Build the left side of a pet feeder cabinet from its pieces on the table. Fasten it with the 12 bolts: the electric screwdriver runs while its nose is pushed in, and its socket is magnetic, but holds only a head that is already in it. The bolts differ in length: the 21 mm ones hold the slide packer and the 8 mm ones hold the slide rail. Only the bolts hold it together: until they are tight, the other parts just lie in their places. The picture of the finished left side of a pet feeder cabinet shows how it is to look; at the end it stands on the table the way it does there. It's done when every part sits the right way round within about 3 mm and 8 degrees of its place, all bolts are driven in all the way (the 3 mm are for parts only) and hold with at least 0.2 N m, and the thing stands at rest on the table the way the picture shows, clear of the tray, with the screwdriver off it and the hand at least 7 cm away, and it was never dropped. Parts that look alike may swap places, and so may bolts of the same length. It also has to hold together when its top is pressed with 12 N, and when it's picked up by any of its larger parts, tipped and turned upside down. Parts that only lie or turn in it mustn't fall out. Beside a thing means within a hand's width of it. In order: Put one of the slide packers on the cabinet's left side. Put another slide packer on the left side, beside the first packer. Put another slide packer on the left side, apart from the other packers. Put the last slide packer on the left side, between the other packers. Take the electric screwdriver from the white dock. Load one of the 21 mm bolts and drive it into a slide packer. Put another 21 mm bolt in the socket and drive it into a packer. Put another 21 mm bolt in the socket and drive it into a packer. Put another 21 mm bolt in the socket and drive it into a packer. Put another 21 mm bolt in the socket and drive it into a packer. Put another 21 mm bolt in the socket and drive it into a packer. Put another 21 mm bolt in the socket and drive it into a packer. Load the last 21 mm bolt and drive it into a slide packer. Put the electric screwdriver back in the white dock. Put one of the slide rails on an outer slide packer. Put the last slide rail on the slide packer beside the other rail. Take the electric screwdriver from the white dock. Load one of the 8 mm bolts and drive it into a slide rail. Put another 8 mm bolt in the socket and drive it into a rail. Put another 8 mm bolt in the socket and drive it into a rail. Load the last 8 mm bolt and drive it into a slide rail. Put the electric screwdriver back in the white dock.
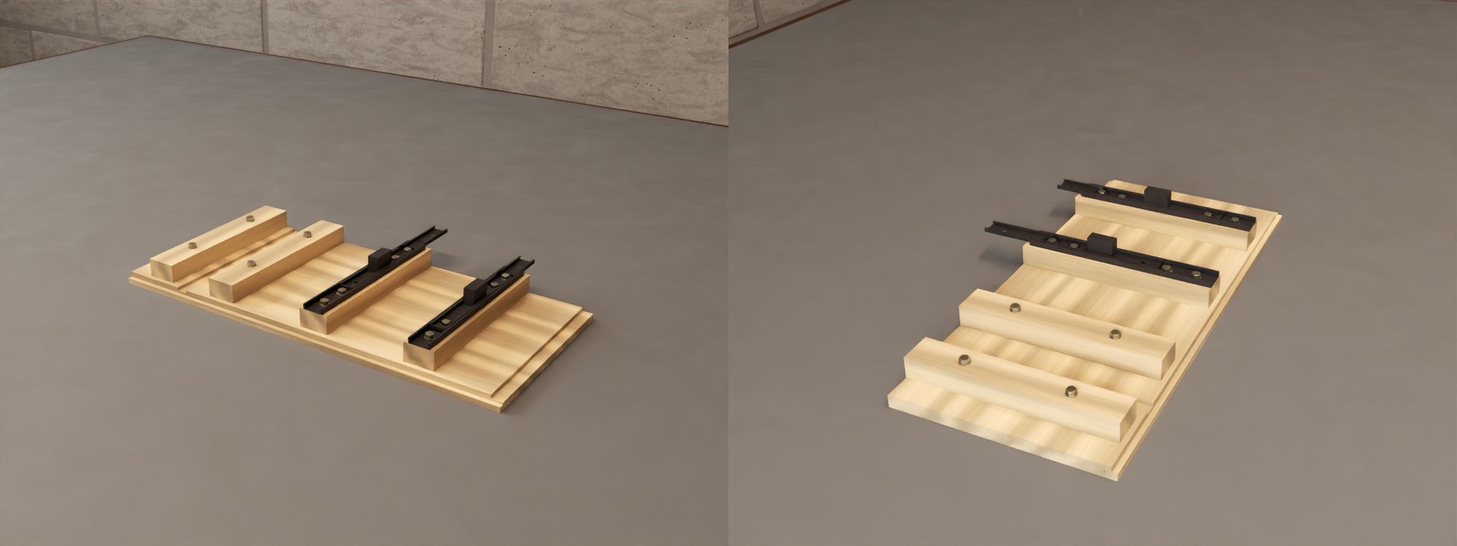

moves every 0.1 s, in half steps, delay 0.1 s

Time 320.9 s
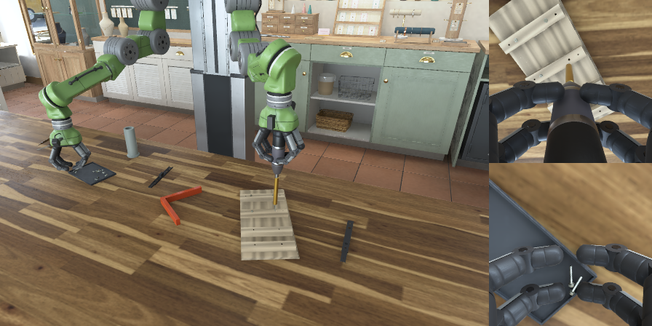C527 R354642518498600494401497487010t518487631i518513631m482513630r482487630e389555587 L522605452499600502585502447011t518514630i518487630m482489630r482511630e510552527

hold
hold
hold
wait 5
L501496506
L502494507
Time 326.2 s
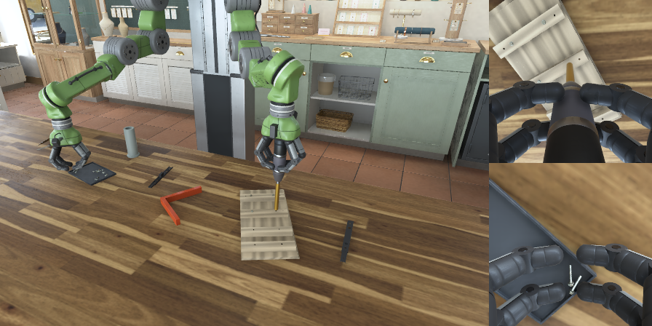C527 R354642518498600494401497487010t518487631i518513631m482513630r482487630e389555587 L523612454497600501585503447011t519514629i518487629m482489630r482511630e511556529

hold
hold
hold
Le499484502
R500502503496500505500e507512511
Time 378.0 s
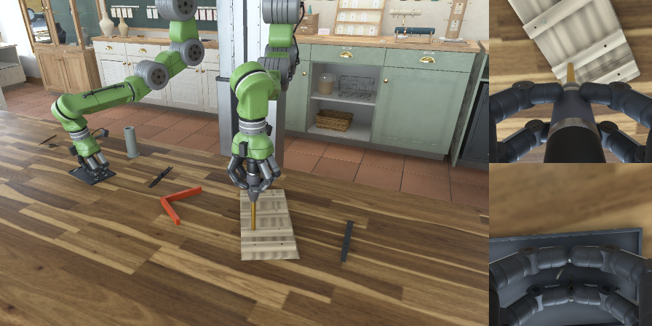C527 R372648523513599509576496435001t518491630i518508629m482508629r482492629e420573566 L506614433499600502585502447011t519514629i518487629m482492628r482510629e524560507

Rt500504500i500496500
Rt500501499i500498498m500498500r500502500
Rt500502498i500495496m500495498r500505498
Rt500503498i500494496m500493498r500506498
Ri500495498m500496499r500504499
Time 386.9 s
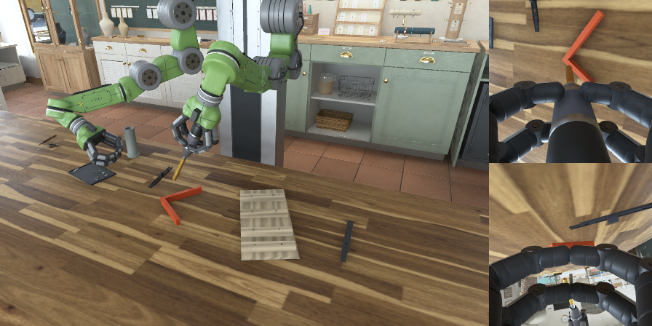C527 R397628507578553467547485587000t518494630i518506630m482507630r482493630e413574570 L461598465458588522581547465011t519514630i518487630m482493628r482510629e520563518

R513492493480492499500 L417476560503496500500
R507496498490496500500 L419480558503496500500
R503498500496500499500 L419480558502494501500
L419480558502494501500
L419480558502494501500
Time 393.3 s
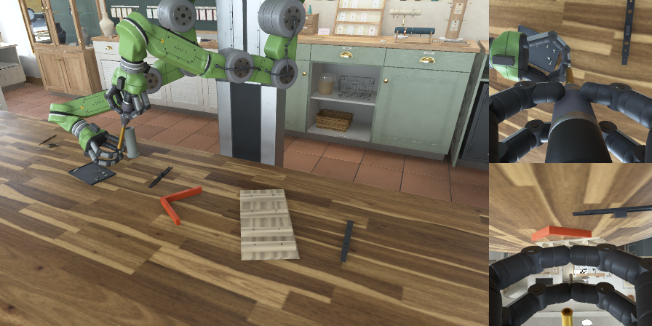C527 R400627505581545464541499591000t518494630i518506630m482507630r482493630e414577570 L413587499467591523587539469011t519515631i518488630m482492628r482510629e495557523

Li500507495
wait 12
R503496500
R504492498
R504488495
R504486495
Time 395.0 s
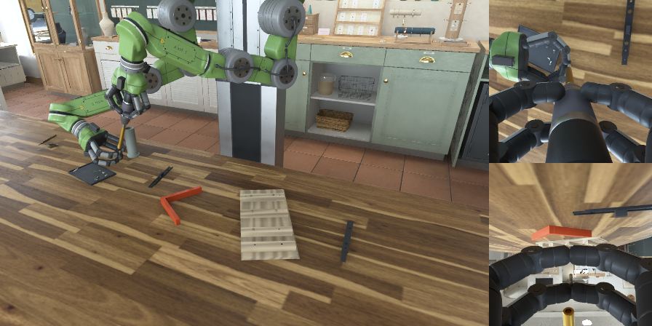C527 R400626505581546464541499591000t518494630i518506630m482507630r482493630e414576570 L413587499467591523587539469011t519515631i518488630m482492628r482510629e495556523

R504486498
R506488499
R506490499
R506490499
R507492501
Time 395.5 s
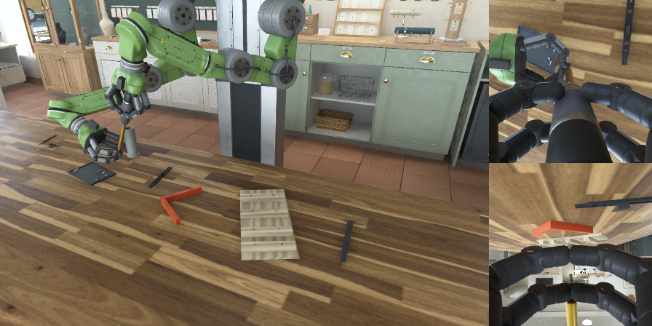C527 R400624504581546464541499591000t518494630i518506630m482507630r482493630e414575570 L413587499467591523587539469011t519515631i518488630m482492628r482510629e495556523

hold
hold
R503496502
hold
R502496501
R501496498
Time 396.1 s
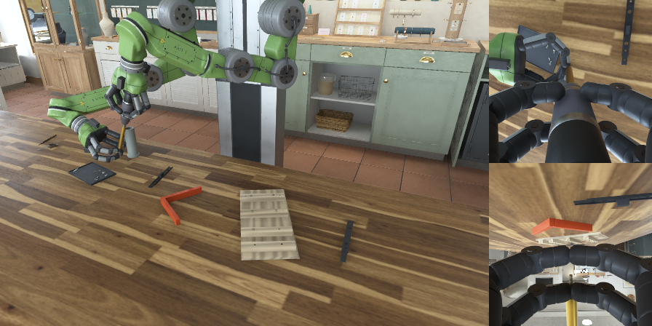C527 R401623504581546464541499591000t518494630i518506630m482507630r482493630e415575570 L413587499467592523587539469011t519515631i518488630m482492628r482509629e495556523

hold
hold
hold
R504496501
hold
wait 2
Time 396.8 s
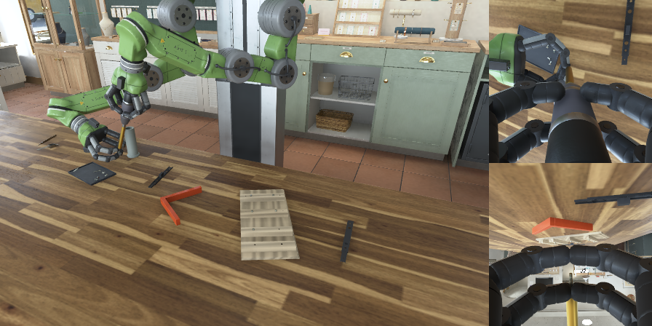C527 R401622504581546464541499591000t518494630i518506630m482507630r482493630e415575570 L413587499467592523587539469011t519515631i518488630m482492628r482509629e495556523

R502500501
R500504503
R498508503
R498512503
R496516505
R496518505 L504496501
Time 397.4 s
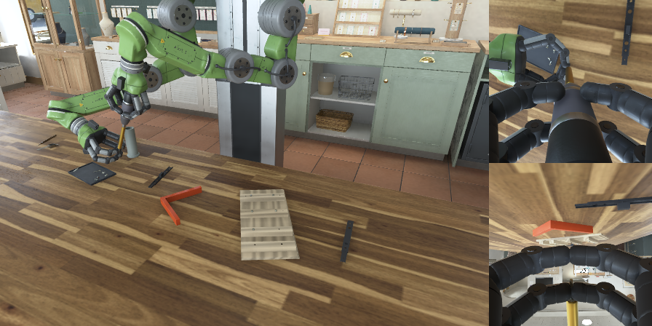C527 R400625504582545464541499591000t518494630i518506630m482507630r482493630e414576570 L413588499467592523587539469011t519515631i518488630m482492628r482509629e495557523

R495518506
R498512506
R501504506t500503499i500495498
Rt500503498i500494497m500496498r500504498
R503498502
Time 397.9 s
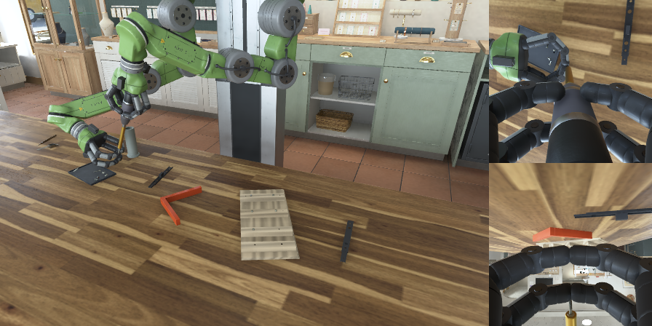C527 R399628505581545464541499591000t518494630i518506630m482506629r482494629e413577570 L413587499467591523587539469011t519515631i518488630m482492628r482509629e496557523

hold
hold
hold
hold
hold
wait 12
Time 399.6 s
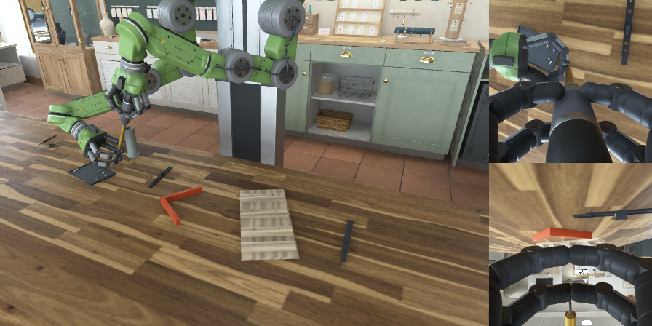C527 R399628505581545464541499591000t518494630i518506630m482506629r482494629e413577570 L413587499467591523587539469011t519515631i518488630m482492628r482509629e496557523

hold
hold
hold
hold
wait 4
R502492501 L503490502
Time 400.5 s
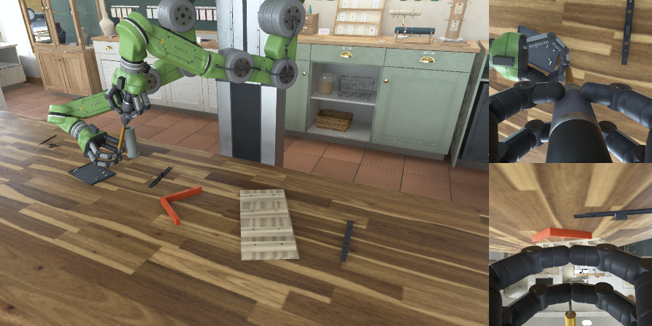C527 R399628505581546464541499591000t518494630i518506630m482506629r482494629e413577570 L413587499467591523587539469011t519515631i518488630m482492628r482509629e496557523

R502480501e497478498 L503478502
R503464502 L503462500
R503452502e497450498 L504450501e497454498
R503444502e497442498 L504442501e498444499
R503430500e495430496 L503430502e498432499
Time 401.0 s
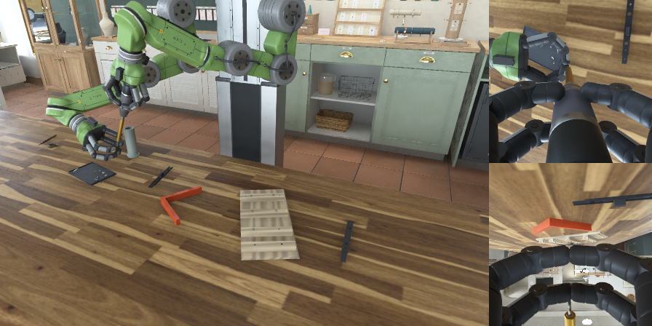C527 R399618505581546464541499591000t518494630i518506630m482506629r482494629e413567570 L413578499466591523587539469011t519515631i518488630m482492628r482509629e495548523

R504430501e497432498 L504430501e498430499
R504428501e497430498 L504428501e498428499
R502432501e495432496 L503430500i499507496e497432498
R502438501e495440496 L502438501e497438498
R502446501 L503444502
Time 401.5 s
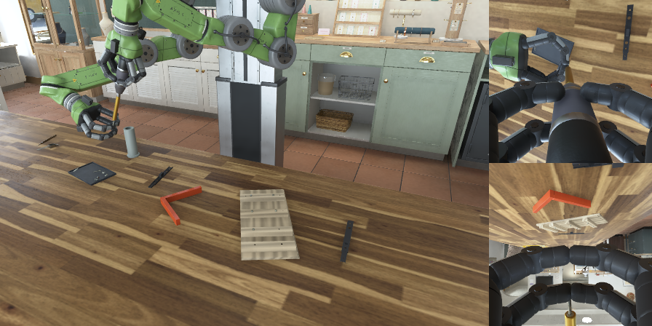C527 R399601505581546464541499591000t518494630i518506630m482506629r482494629e413550570 L413561499467591523587539469012t519515631i518488630m482492628r482509629e495530523

R503458502e497460498 L504458501e498460499
R504474501 L504472501
Lt500495496
hold
hold
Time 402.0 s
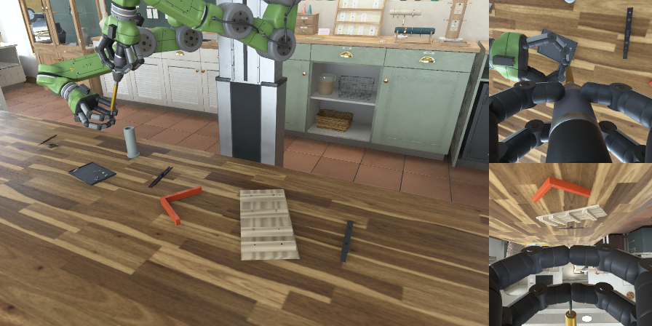C527 R399596505581546464541499591000t518494630i518506630m482506629r482494629e413545570 L413555499467591523587539469012t519515631i518487630m482492628r482510630e495525523

hold
R503498502 Lm499504498
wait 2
L504498501
hold
R502500501e495492496
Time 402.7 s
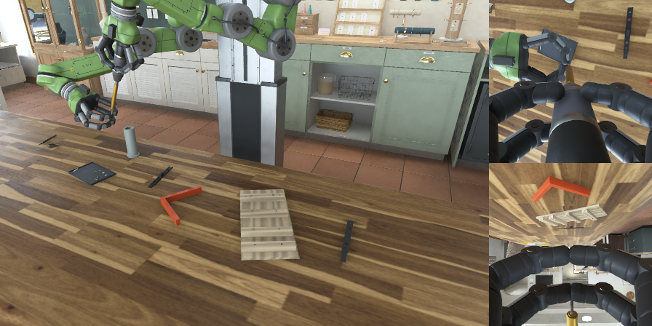C527 R399596505581546464541499591000t518494630i518506630m482506629r482494629e413545570 L413555499467591523587539469011t519515631i518487630m482492628r482510630e495525523

hold
Re494484495 Le502490501
Le503486502
Re492478494 L503496502e503482502
Le503482502
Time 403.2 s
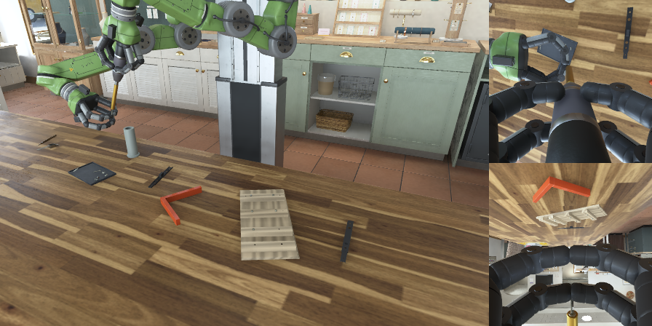C527 R398596505582545464541499591000t518494630i518506630m482506629r482494629e412542569 L413555499467591523587539469012t519515631i518487630m482492628r482510630e496523523

R504498501e494480495 Lt500495497
R504498501
Re494482495 Le502484501
R503498502 L504496501r499495497
Re494486495
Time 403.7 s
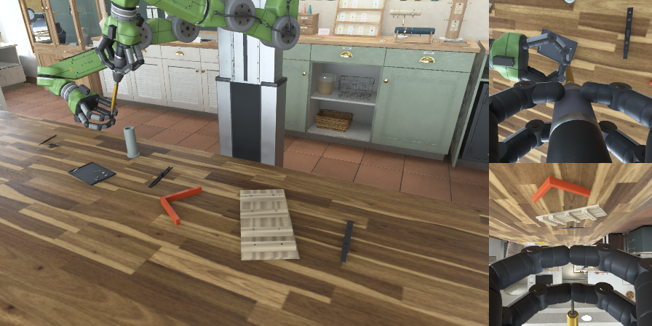C527 R399596505582545464541499591000t518494630i518506630m482506629r482494629e411537568 L413556499467592523587539469011t519515631i518487630m482493628r482510630e497520524

hold
Lm500503498
hold
hold
hold
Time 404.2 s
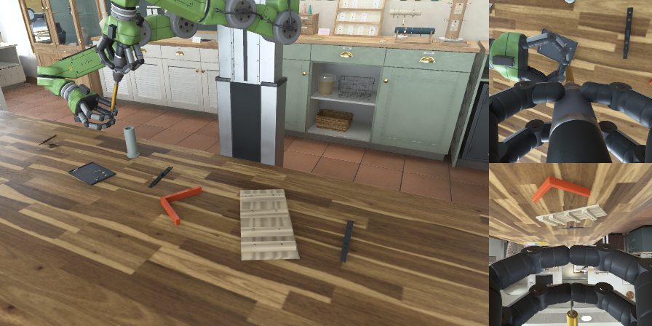C527 R399596505582545464541499591000t518494630i518506630m482506629r482494629e410536568 L413555499467591523587539469011t519515631i518487630m482493628r482510630e497518524

hold
R503498502503500500500
R500500503511506499500t500501499i500497498m500498499r500501499e502508501 L504504501
R498504503524514496500t500497500i500503499m500503500r500496500e505514504 L504514501
R492510507543526491500t500494501i500507501m500507501r500493501e508522506 L506530502e498530499
R488514509560538486500t500494501i500507501e508526506 L506538502
